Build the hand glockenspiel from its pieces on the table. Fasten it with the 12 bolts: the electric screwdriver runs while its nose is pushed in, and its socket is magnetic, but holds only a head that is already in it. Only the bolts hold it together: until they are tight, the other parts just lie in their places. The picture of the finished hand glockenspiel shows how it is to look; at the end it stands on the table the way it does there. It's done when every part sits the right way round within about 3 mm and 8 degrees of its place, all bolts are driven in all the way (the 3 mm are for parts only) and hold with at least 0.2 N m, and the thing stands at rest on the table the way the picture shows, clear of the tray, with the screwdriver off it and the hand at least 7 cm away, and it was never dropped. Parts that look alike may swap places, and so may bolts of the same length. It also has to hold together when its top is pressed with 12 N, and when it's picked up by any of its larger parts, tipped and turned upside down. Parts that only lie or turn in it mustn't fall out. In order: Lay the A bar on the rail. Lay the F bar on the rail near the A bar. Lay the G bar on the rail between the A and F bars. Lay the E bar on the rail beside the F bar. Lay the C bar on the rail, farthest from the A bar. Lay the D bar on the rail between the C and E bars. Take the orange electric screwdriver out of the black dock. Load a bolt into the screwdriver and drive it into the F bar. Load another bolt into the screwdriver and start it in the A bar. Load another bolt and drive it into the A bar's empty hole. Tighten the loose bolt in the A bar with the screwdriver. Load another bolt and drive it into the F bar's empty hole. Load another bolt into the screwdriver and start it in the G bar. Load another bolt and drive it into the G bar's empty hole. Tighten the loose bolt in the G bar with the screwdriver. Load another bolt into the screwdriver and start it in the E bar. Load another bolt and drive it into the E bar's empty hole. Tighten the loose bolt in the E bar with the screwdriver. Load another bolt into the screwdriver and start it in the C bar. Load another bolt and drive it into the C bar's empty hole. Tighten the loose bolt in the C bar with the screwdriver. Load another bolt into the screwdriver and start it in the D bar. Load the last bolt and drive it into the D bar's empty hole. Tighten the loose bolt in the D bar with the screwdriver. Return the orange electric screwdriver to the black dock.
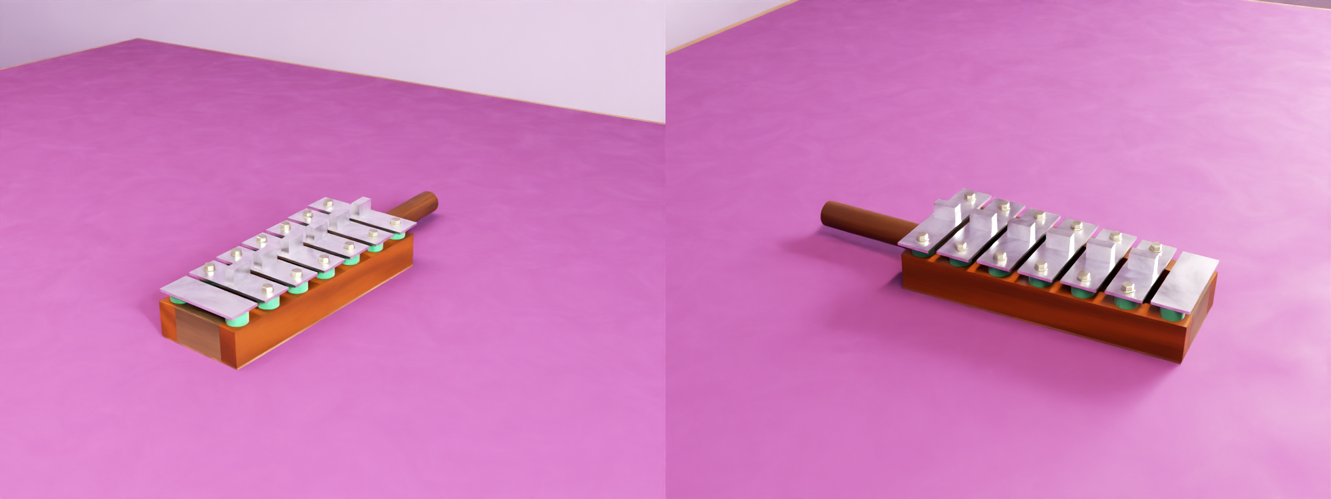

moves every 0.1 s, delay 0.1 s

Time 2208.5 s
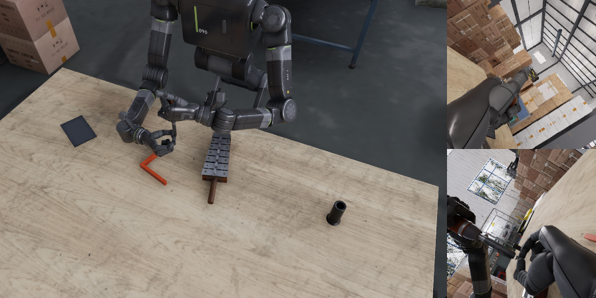C551 R463741458597479513513502401000t518538606i520552607m507545564r490542557l478541552e431748552 L453693467434478571572509569000t568406579i522467569m505471560r488472558l471450572e559740493

R501497500502501498500
R500498501
R500498501
R499497501500501500500
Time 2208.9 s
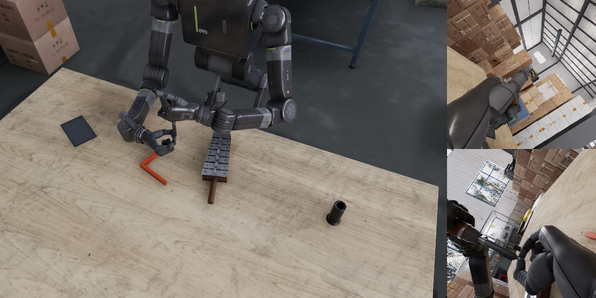C551 R464740458597477511512504401000t518538606i520552607m507545564r490542557l478541552e432748553 L453693467434478571572509569000t568406579i522467569m505471560r488472558l471450572e559740493

R500498502500505501500e497504510
R500498502500508501500
R500499503500510501500e499507518
R500498502e496504513
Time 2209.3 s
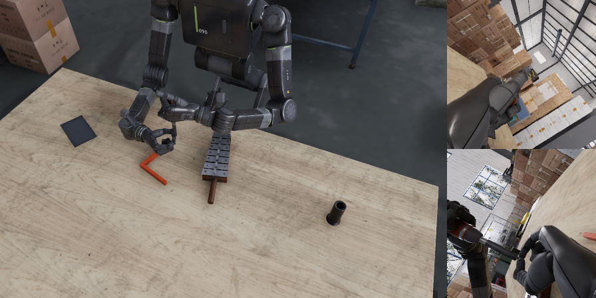C551 R464740458597478504505505400000t519538606i520552608m507545564r490542557l478541552e431750558 L453693467434478571572509569000t568406579i522467569m505471560r488472558l471450572e559740493

R500498501500497499500e487496498
R500498499500489499500
R500498499500485499500
R501499499500485499500
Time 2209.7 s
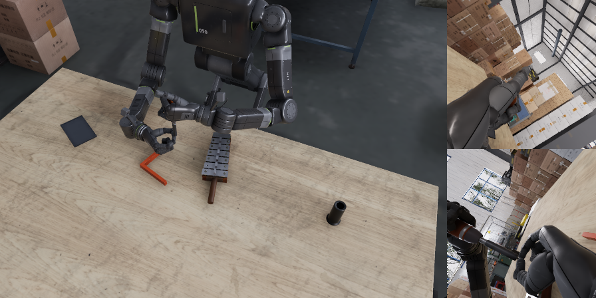C551 R464740458597477509510505401000t519538606i520552607m507545564r490542557l478541552e427747553 L453693467433478571572509569000t568406579i522467569m505471560r488472558l471450572e559740493

R501499500500487499500
hold
R501498502500503501500e497502507
R501498502499511501500t500504498
